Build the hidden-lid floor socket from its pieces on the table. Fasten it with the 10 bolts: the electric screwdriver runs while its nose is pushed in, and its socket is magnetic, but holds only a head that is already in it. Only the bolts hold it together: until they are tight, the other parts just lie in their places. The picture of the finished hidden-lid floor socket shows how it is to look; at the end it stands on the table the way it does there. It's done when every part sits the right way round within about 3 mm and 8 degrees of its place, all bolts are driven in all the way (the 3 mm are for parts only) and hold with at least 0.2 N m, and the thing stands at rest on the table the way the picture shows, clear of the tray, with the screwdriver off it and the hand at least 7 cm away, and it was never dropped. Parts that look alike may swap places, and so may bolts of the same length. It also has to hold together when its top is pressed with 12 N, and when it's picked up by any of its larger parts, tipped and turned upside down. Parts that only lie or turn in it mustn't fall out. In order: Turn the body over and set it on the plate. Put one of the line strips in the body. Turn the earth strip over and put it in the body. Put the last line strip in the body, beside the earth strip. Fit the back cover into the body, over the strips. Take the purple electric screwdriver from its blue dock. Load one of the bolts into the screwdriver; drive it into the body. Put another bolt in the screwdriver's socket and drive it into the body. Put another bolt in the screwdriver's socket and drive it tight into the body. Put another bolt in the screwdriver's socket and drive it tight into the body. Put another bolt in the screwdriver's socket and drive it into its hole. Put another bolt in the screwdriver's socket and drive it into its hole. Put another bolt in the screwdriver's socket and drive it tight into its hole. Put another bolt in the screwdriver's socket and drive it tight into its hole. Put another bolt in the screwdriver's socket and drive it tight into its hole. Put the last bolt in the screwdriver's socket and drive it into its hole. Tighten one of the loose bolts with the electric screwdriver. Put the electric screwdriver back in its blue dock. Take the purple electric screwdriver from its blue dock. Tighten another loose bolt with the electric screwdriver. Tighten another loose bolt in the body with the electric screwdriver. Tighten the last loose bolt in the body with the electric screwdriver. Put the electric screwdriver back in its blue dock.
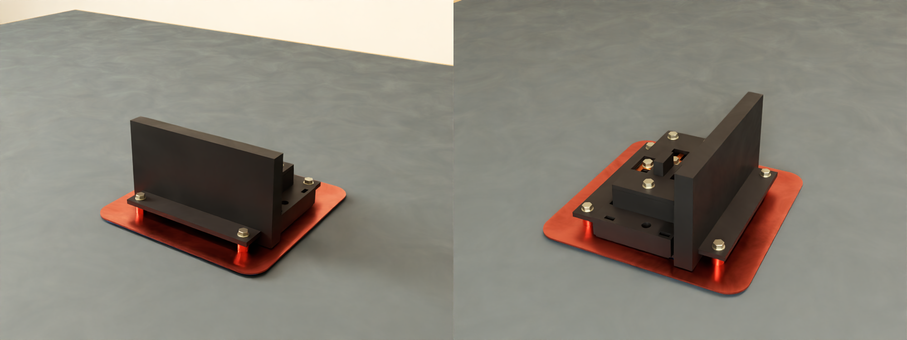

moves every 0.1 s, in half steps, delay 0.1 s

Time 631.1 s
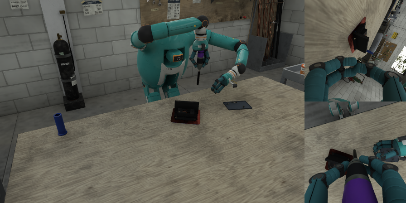C529 R565601543502600504598497521021t500480645i512516646m488520645e491553527 L588642544418539458478411460000t500506629i512495630m488496629e658602638

L472498514434524499500
L472496514432520498500
L472492514432518498500
L469492510434514499500e460564510
L467494502437510501500
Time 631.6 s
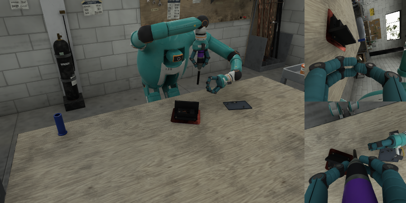C529 R565601543502600504598497521021t500480645i512516646m488520645e491553527 L579640548409512460474408531000t500506629i512495630m488496629e648626644

L461496492447506500500
L458496485462504499500
L462494486477502501500
L468496491
L481498496
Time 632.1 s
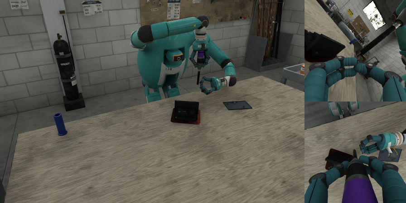C529 R565601543502600504598497521021t500480645i512516646m488520645e491553527 L569638546408497462477426563000t500506629i512495630m488496629e639636641

L491498500
L498498499498500499500
L500500500
hold
hold
